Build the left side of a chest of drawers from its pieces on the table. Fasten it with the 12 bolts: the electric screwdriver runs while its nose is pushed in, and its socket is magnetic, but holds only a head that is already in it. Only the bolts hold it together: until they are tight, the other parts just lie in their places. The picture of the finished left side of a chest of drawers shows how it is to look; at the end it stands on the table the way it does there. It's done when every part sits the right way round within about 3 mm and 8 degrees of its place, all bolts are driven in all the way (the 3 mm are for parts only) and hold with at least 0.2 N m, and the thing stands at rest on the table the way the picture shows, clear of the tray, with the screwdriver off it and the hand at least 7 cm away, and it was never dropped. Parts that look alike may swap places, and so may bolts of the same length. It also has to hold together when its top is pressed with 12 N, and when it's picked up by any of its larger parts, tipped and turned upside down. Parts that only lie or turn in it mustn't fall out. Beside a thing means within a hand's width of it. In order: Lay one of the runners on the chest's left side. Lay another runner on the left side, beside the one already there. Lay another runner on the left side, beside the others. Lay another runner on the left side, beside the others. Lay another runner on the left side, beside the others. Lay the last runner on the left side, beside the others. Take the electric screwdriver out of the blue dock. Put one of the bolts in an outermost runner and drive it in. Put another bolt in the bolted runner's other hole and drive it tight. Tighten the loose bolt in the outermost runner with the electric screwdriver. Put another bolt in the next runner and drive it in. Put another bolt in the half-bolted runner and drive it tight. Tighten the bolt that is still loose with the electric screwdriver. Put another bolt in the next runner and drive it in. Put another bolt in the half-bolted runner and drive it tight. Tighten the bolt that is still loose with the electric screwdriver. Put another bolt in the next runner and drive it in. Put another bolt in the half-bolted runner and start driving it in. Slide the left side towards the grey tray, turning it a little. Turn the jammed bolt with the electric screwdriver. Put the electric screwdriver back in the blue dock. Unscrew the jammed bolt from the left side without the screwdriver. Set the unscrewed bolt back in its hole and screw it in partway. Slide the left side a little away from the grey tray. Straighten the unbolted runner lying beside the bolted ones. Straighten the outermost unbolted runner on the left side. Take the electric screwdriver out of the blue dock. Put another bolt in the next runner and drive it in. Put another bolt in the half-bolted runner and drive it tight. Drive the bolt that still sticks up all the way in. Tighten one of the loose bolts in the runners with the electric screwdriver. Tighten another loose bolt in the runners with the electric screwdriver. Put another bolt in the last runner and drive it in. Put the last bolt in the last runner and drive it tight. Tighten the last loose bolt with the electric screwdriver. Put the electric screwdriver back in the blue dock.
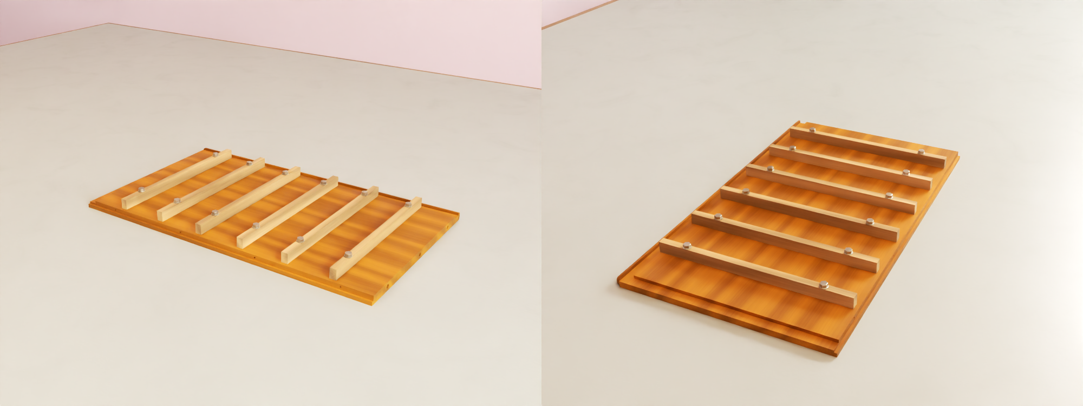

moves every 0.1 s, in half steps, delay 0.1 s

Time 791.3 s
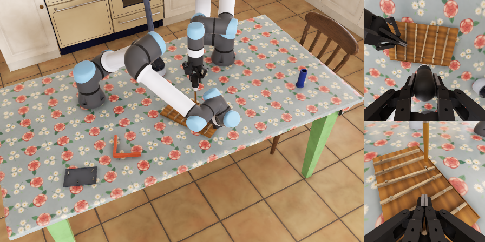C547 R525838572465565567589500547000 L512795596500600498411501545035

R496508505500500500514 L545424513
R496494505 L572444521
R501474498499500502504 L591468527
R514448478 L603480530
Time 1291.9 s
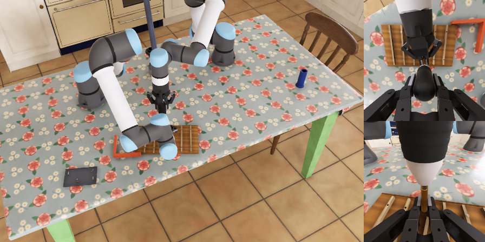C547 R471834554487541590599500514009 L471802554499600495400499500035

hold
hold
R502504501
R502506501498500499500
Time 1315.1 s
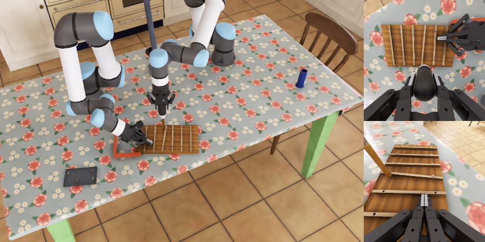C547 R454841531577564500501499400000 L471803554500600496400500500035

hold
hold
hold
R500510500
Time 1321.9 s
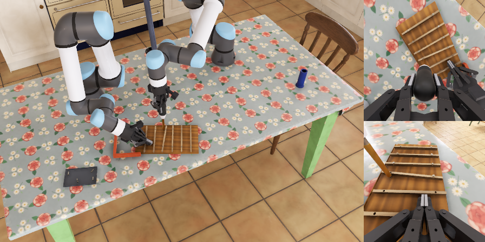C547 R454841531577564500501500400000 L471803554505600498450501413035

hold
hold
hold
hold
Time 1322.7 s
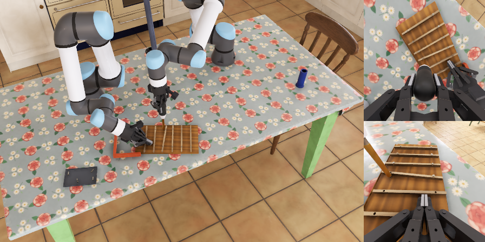C547 R454841531577564500501500400000 L471803554505600498450501413035

hold
L500508500499512502500
L498508499499550502500
L498508499501584503500
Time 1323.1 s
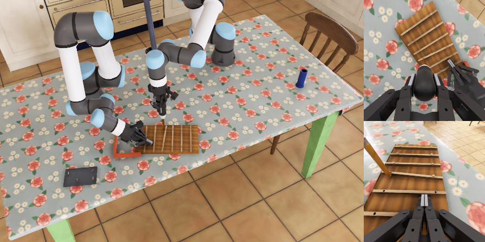C547 R454841531577564500501500400000 L471803554505600498443501418035

L500508500500596504500
L500508500500598504500
L500506500499600502500
L498508499499600502500
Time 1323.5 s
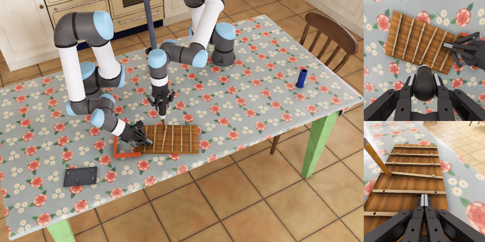C547 R454841531577564500501500400000 L471803554501600496403500476035

L500508500499598502500
L500508500499598502500
L500506500499598502500
L501506498499600502500
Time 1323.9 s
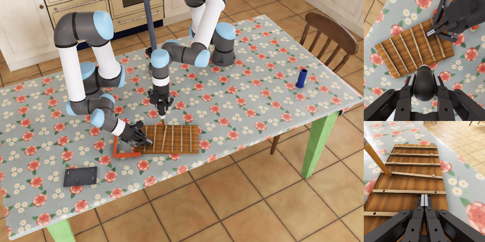C547 R454841531577564500501500400000 L471803554497600496413499549035

L501508498499598502500
L500508500499598502500
L500508500497600501500
L500508500497586501500
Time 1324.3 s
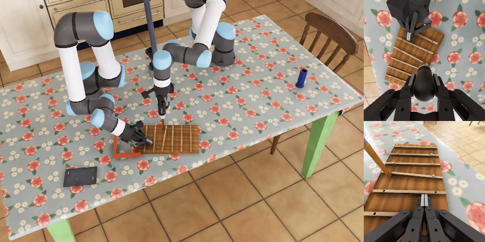C547 R454841531577564500501500400000 L471803554494600500469498595035

L501508498497548501500
L501506498497516501500
hold
hold
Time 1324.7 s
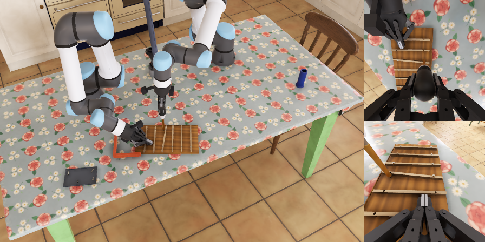C547 R454841531577564500501500400000 L471803554494600502500498600035

hold
hold
hold
hold
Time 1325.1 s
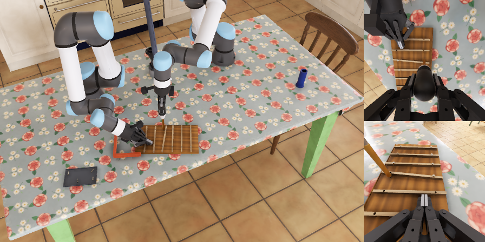C547 R454841531577564500501500400000 L471803554494600502500498600035

hold
hold
hold
L501508498496494498500
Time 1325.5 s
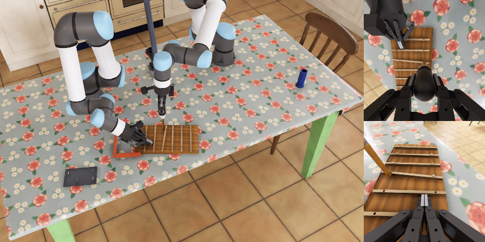C547 R454841531577564500501500400000 L471803554494600502500498600035

L501506498496478498500
L501506498498454499500
L501506498496426498500
L500508500496406498500
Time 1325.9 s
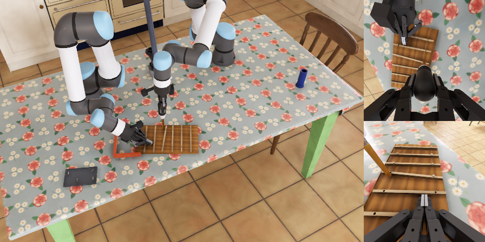C547 R454841531577564500501500400000 L471803554494600501475498597035

L501508498498394499500
L501508498499386497500
L501506498499384497500
L502508501498386499500
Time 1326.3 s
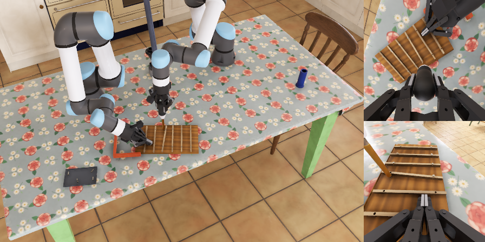C547 R454841531577564500501500400000 L471803554497600496413499549035

L502508501500384500500
L500508500500384500500
R500508500 L500508500500386500500
R502510501 L499508502500388500500
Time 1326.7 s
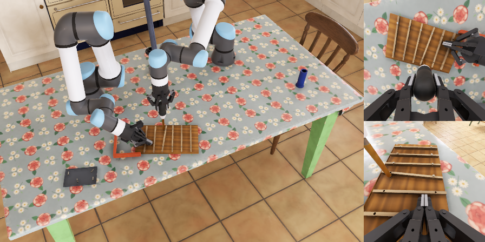C547 R454841531577564500501500400000 L471803554502600496407500464035

L500506500500396500500
L499506502500416500500
R500508500 L500508500499452502500
hold
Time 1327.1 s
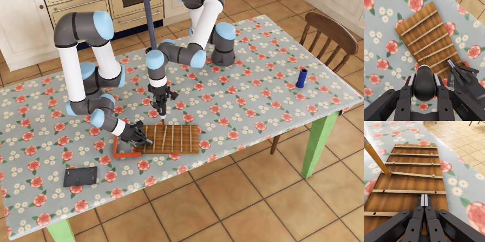C547 R454841531577564500501500400000 L471803554506600499450501413035

R502510501
hold
hold
hold
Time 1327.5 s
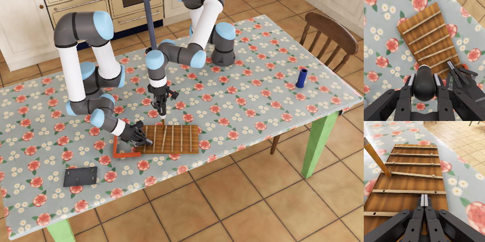C547 R454841531577564500501500400000 L471803554506600499452501412035

R500508500
hold
R502510501
hold
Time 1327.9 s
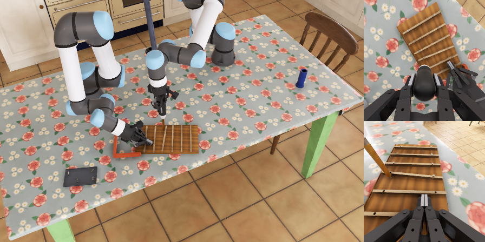C547 R454841531577564500501500400000 L471803554506600499452501412035

hold
hold
R500508500
hold
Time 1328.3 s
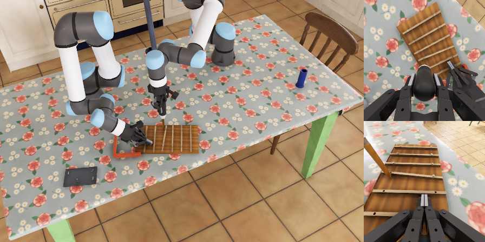C547 R454841531577564500501500400000 L471803554505600499452501412035

R502510501
hold
hold
hold
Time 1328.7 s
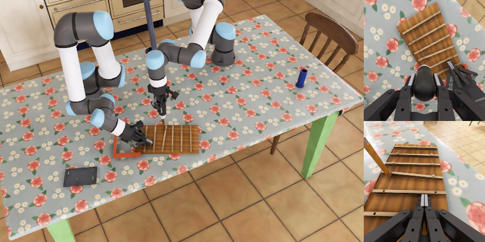C547 R454841531577564500501500400000 L471803554505600499452501412035

R500508500
hold
R502510501
hold
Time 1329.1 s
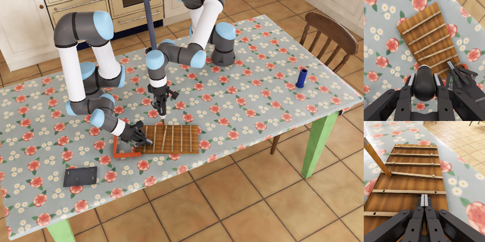C547 R454841531577564500501500400000 L471803554505600499452501412035

hold
hold
hold
R500508500
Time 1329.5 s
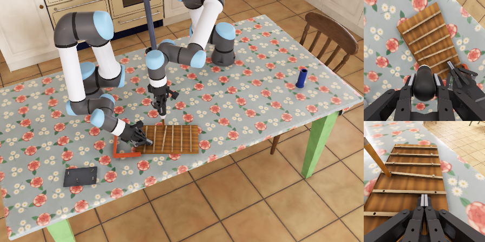C547 R454841531577564500501500400000 L471803554505600499452501412035

hold
R502510501
hold
hold
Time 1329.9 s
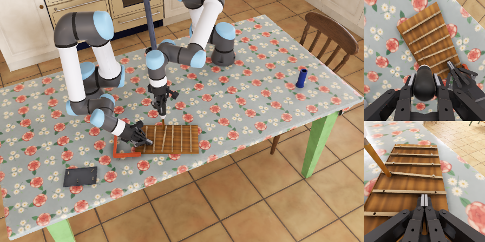C547 R454841531577564500501500400000 L471803554505600499452501412035

hold
R499508502
hold
R502510501
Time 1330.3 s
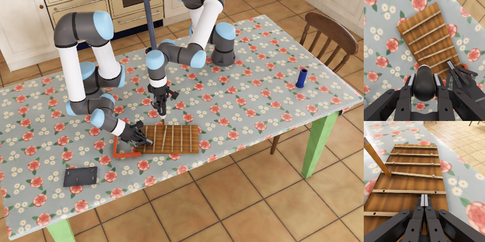C547 R454841531577564500501499400000 L471803554505600499452501412035

hold
hold
hold
hold
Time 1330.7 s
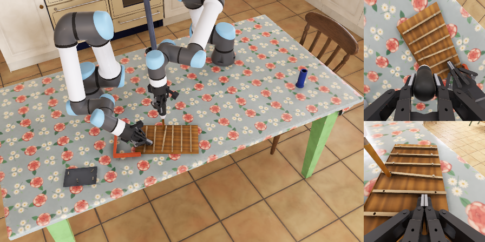C547 R454841531577564500501500400000 L471803554505600499452501412035

R499508502
hold
R502510501
hold
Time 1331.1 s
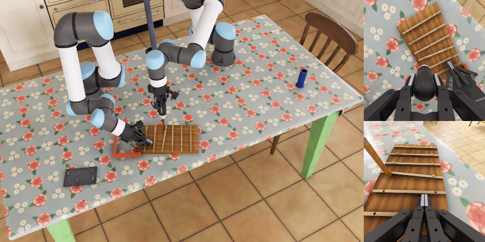C547 R454841531577564500501499400000 L471803554505600499452501412035

hold
L498504499
L500498500
L500496500
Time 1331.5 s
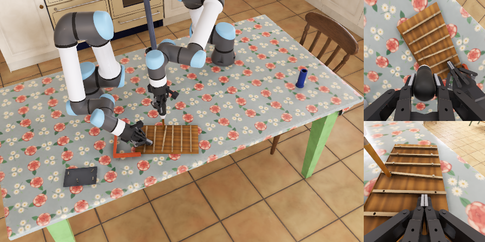C547 R454841531577564500501500400000 L471802554506600499452502412035

R499508502
L498500499499514502500
R502510501 L498500499499544502500
L498500499499572502500
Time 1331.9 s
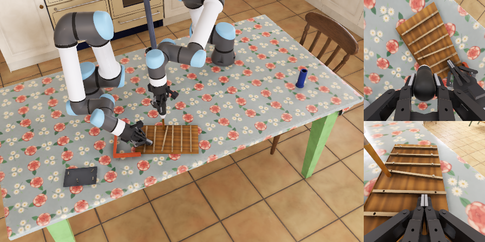C547 R454841531577564500501499400000 L471802554505600498445501417035

L500500500500586504500
L500500500500588504500
L498500499501590503500
R499508502 L498500499499582502500
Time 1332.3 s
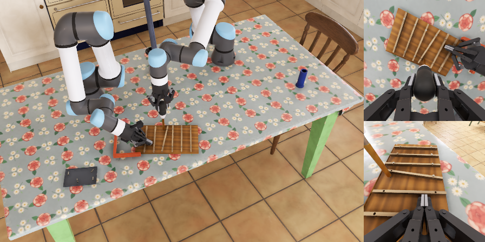C547 R454841531577564500501500400000 L471802554502600496406500467035

L500500500499564502500
R502510501 L500500500499542502500
L500500500500520500500
hold
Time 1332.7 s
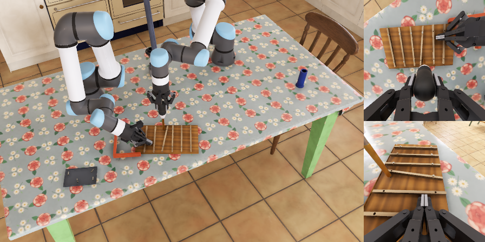C547 R454841531577564500501500400000 L471802554499600495400499509035

hold
R499508502
hold
R502510501
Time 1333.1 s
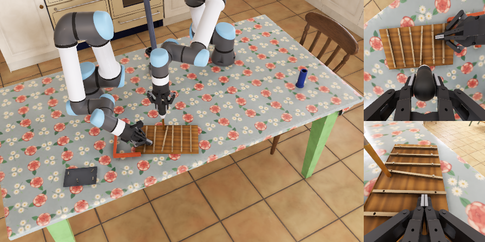C547 R454841531577564500501499400000 L471802554499600495400499509035

hold
hold
hold
R499508502
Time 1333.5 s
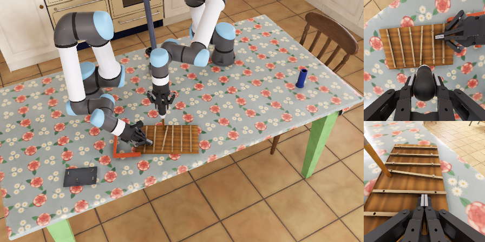C547 R454841531577564500501500400000 L471802554499600495400499509035

hold
R502510501
hold
hold
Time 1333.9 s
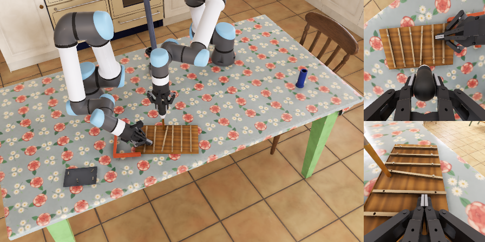C547 R454841531577564500501500400000 L471802554499600495400499509035

hold
R499508502
hold
R502510501
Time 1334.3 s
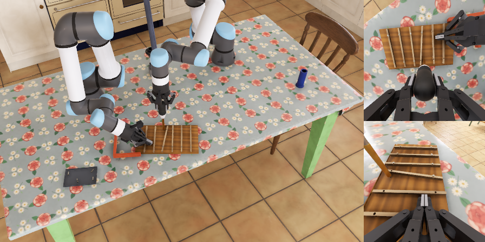C547 R454841531577564500501499400000 L471802554499600495400499509035

hold
hold
hold
R499508502
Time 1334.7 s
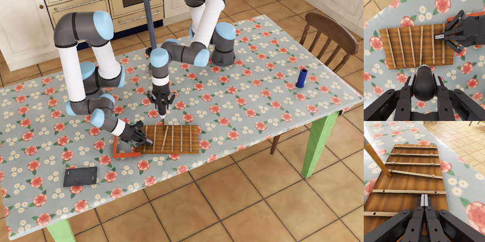C547 R454841531577564500501500400000 L471802554499600495400499509035

hold
R502510501
hold
hold
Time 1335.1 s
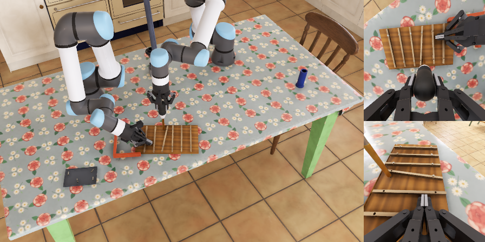C547 R454841531577564500501500400000 L471802554499600495400499509035

hold
R499508502
hold
R502510501
